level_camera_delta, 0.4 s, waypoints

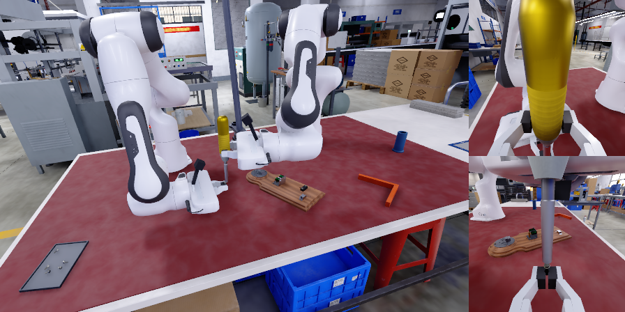R -61 425 648, 96 0 28, 28 0 -96, 3. L -43 297 651, -100 -1 -1, -1 0 100, 33. Camera 519, -2 44 90, 100 6 0

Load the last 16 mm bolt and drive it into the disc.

R500499500500500500503 L496500499500500500467
